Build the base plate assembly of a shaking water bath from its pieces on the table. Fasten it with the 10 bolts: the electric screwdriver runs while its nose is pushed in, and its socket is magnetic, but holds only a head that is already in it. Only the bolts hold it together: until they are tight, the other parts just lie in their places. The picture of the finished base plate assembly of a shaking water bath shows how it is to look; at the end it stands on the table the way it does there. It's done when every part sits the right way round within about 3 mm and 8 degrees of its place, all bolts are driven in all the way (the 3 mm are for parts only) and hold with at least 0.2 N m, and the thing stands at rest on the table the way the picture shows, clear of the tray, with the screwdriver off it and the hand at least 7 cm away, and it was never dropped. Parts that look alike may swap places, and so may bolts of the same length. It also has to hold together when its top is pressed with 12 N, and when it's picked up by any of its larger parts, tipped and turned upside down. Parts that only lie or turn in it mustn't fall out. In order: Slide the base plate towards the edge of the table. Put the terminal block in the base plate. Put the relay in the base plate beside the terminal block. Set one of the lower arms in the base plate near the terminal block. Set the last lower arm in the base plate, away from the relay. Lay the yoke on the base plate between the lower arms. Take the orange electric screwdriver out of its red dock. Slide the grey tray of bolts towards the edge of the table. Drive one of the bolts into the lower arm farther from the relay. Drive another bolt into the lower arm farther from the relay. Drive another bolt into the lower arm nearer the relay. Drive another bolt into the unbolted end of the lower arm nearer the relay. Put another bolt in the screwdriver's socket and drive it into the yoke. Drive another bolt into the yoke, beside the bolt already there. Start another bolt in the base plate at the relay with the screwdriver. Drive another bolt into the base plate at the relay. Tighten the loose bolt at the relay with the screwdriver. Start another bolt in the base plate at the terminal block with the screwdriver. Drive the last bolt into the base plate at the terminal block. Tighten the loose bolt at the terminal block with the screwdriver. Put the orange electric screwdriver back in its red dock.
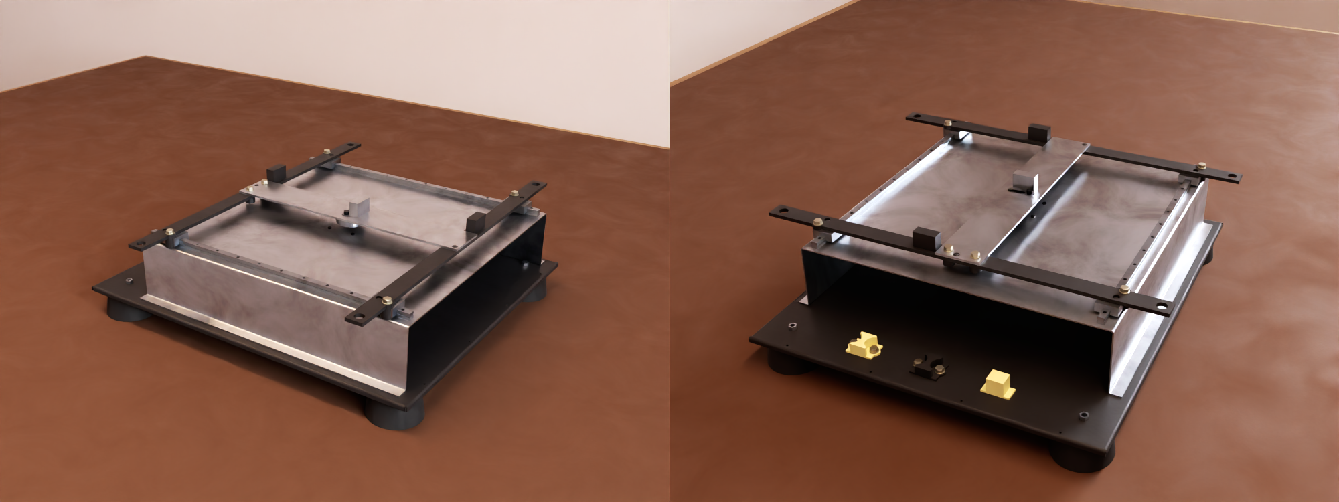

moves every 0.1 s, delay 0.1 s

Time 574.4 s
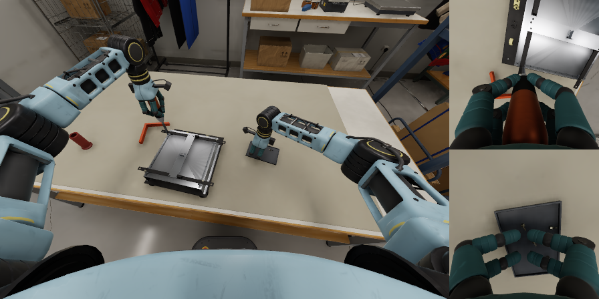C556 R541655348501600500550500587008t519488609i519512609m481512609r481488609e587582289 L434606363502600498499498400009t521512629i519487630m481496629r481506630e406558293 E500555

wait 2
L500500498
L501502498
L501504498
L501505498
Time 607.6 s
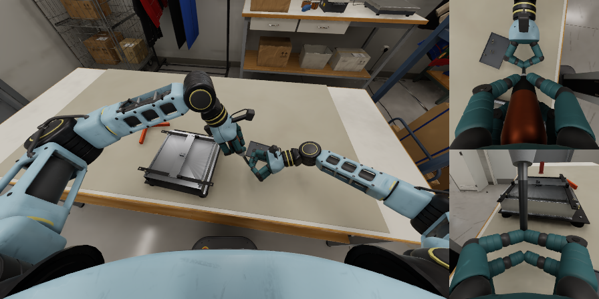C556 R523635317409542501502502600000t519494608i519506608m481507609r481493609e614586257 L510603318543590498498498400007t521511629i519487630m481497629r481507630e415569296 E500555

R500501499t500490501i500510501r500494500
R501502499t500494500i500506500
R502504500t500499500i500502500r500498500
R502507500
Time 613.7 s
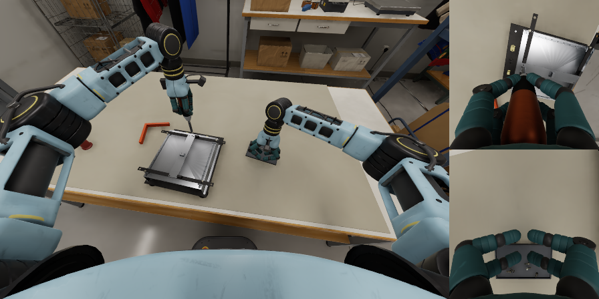C556 R540640330492596474404500528007t519488609i519512609m481512609r481488609e594575287 L464598357502600499499499400007t521511629i519488630m481497629r481507630e416556298 E500555

R498504516507447501500
R499505516507446502500 L500500498501500500500
R499505518507445503500 L500499499
R499504518506446504500e492495505
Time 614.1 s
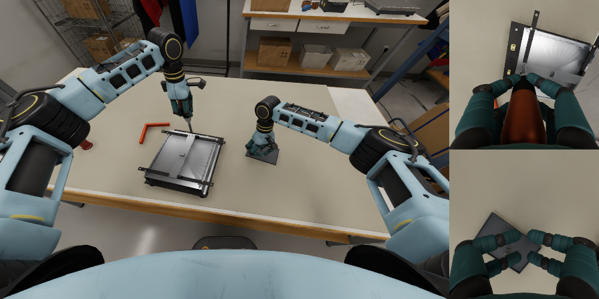C556 R540642337506598482406499465007t519488609i519512609m481512609r481488609e588574292 L464600357502600499499499400007t521511629i519488630m481497629r481507630e416556298 E500555

R499503517505448504500
R500502516505449505500
R500501516504449506500
R501501516503449506500
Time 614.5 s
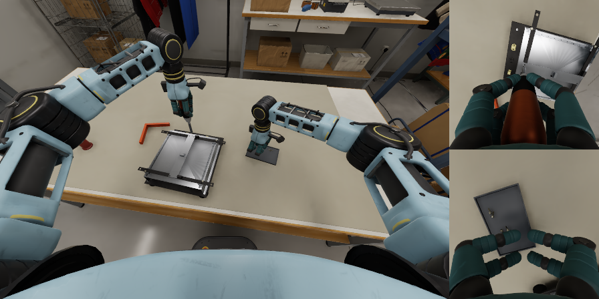C556 R540644345509599494452499412007t519488609i519512609m481512609r481488609e586572293 L464601358502600500499500400007t521511629i519488630m481497629r481507630e416556298 E500555

R502502516502450506500
R502506515501453506500
R501513512500461505500
R501519508500471504500
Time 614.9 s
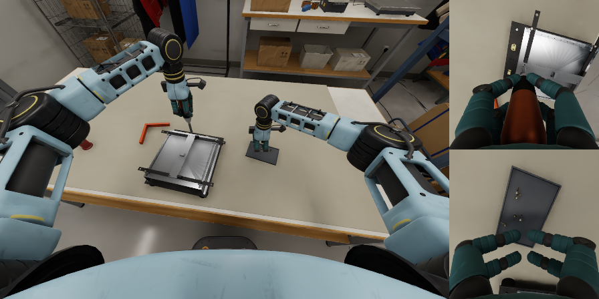C556 R540645350504600499503499400007t519488609i519512609m481512609r481488609e586573293 L464601358502600500499500400007t521511629i519488630m481497629r481507630e416556298 E500555

R501523503501482503500e492507501
R501522500501490501500
R501517499
R501511498
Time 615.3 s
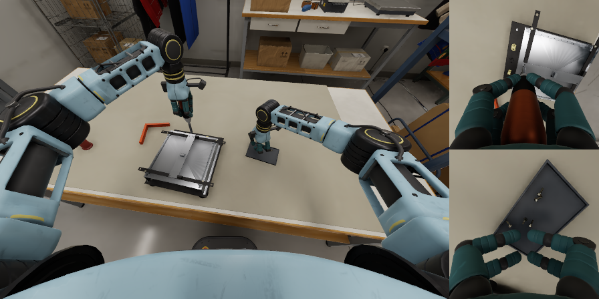C556 R540654352500600499531499405007t519488609i519512609m481512609r481488609e583576293 L464601358502600500499500400007t521511629i519488630m481497629r481507630e416556298 E500555

R501506498
hold
hold
hold
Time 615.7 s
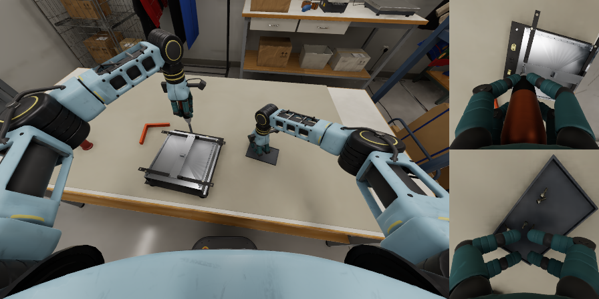C556 R541656352501600500532500405007t519488609i519512609m481512609r481488609e583577293 L464601358502600500499500400007t521511629i519488630m481497629r481507630e416557298 E500555

R500499499
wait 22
L501499498
L502501497
L503503497
L503505497
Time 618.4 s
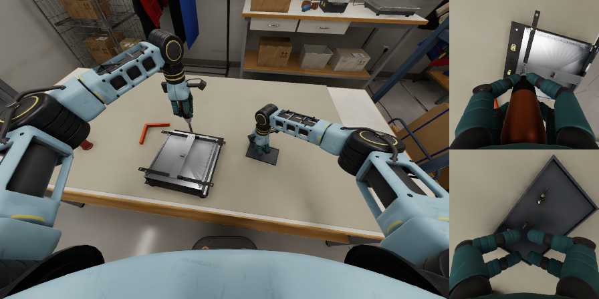C556 R541656352501600500532500405007t519488609i519512609m481512609r481488609e583577293 L464601357502600500499500400007t521511629i519488630m481497629r481507630e416557298 E500555

L502505498
L501504498
L501502498500500500500
L500501498
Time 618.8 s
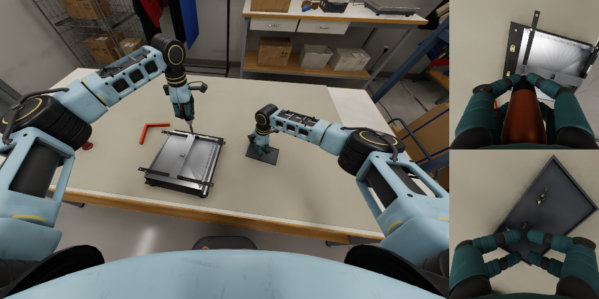C556 R541656352501600500532500405007t519488609i519512609m481512609r481488609e583577293 L465604357502600500499500400007t521511629i519488630m481497629r481507630e416558298 E500555

L500500498
hold
hold
hold
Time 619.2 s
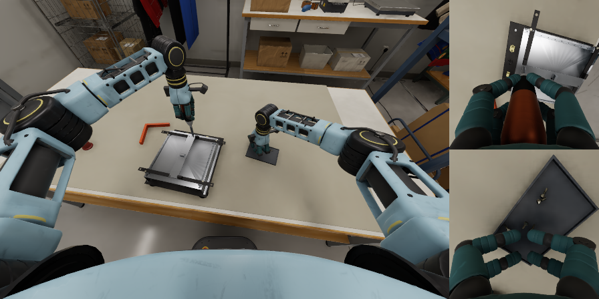C556 R541656352501600500532500405007t519488609i519512609m481512609r481488609e583577293 L465605357502600500499500400007t521511629i519488630m481497629r481507630e416558298 E500555

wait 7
L500499498
L501500499
L501501499
L500501500
L500501499
L500502499
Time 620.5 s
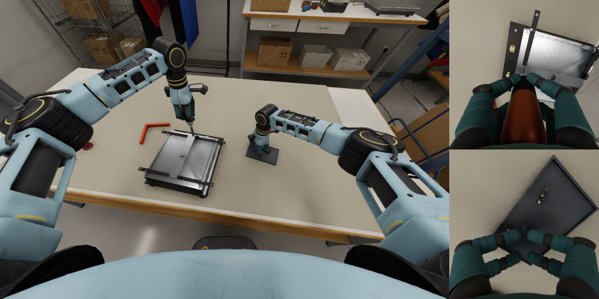C556 R541656352501600500532500405007t519488609i519512609m481512609r481488609e583577293 L465605357502600500499500400007t521511629i519488630m481497629r481507630e416558298 E500555

hold
L500500498
L500499498
hold
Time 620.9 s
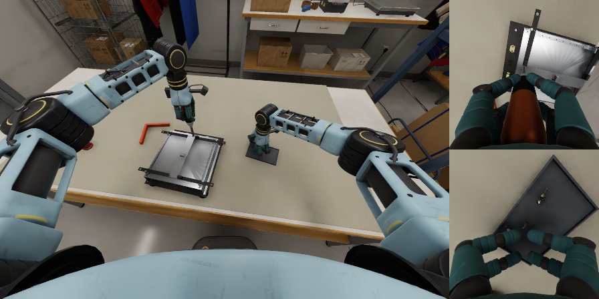C556 R541656352501600500532500405007t519488609i519512609m481512609r481488609e583577293 L465606357502600500499500400007t521511629i519488630m481497629r481507630e416559298 E500555

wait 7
L500499498
L500501498
L500503498
L500504498
L500505498
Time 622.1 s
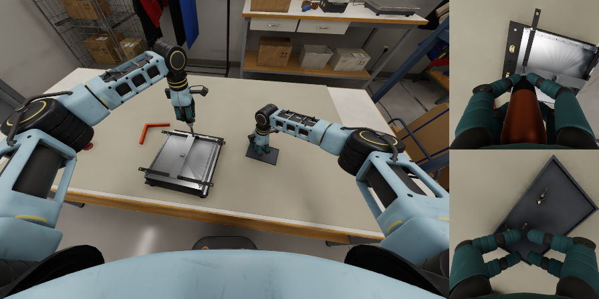C556 R541656353501600500532500405007t519488609i519512609m481512609r481488609e583577293 L465607357502600500499500400007t521511629i519488630m481497629r481507630e416559298 E500555

L500504499
hold
hold
hold
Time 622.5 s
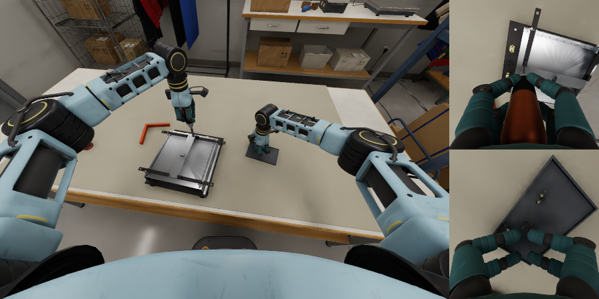C556 R541656353501600500532500405007t519488609i519512609m481512609r481488609e583577293 L465607357501600500499500400007t521511629i519488630m481497629r481507630e416560298 E500555

L500503498
L500503499
hold
hold
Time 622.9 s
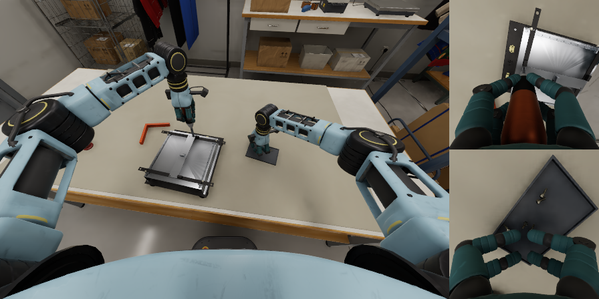C556 R540656353501600500532500405007t519488609i519512609m481512609r481488609e583577293 L465608357501600500499500400007t521511628i519488630m481497629r481507630e416560298 E500555

L499503499
hold
L500503498
hold
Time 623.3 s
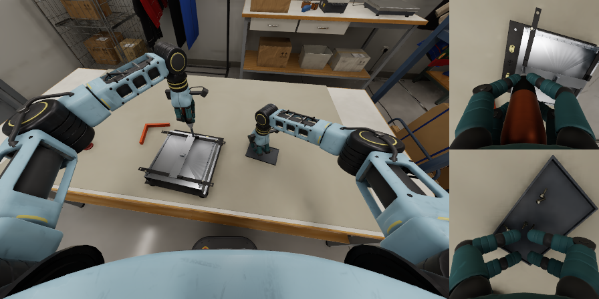C556 R540656353501600500532500405007t519488609i519512609m481512609r481488609e582577293 L465608357502600500499500400007t521511628i519488630m481497629r481507630e416560298 E500555

hold
L500503499
hold
hold
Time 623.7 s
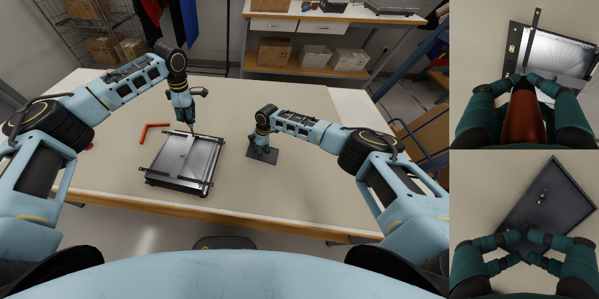C556 R540656353501600500532500405007t519488609i519512609m481512609r481488609e583577293 L465608357502600500499500400007t521511628i519488630m481497629r481507630e416560298 E500555

L500503499
hold
hold
L500503499
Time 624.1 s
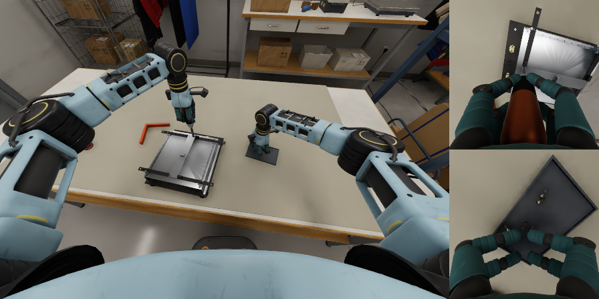C556 R541656353501600500532500405007t519488609i519512609m481512609r481488609e583577293 L465608357502600500499500400007t521511628i519488630m481497629r481507630e416560298 E500555

hold
L500503498
hold
L500503499
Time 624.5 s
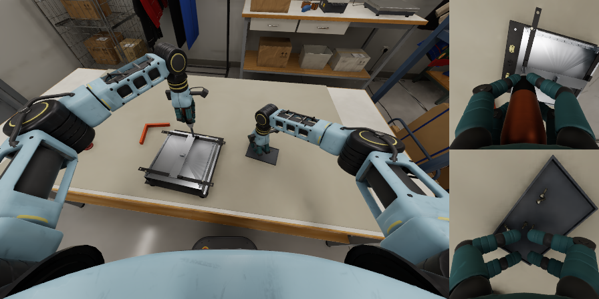C556 R540656353501600500532500405007t519488609i519512609m481512609r481488609e583577293 L465608357502600500499500400007t521511628i519488630m481497629r481507630e416560298 E500555

L500503499
hold
hold
L500503499
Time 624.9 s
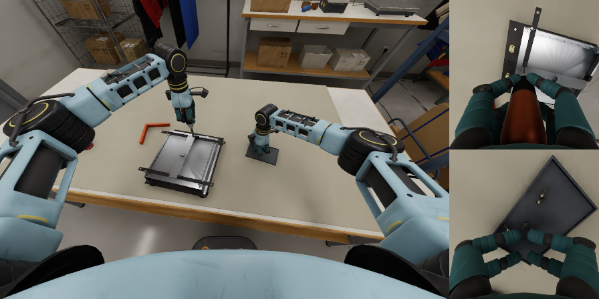C556 R540656353501600500532500405007t519488609i519512609m481512609r481488609e583577293 L465608357502600500499500400007t521511628i519488630m481497629r481507630e416560298 E500555

hold
L500504498
hold
L500503499
